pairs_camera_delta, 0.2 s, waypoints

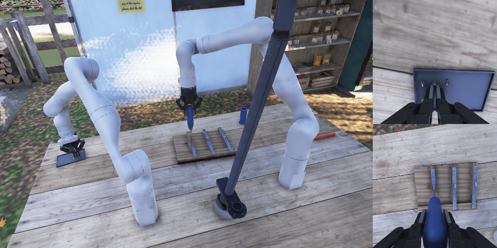R 18 -63 1155, 6 83 56, 99 -10 5, 32. L -606 161 1257, 1 78 62, -90 28 -34, 3. Camera 1596, -5 -83 -56

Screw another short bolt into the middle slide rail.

R: position x=-1 y=+1 z=+2 grip=-10 | L: position x=+0 y=+0 z=+0 rotation rx=+0.0 ry=+0.0 rz=-0.1 grip=-3
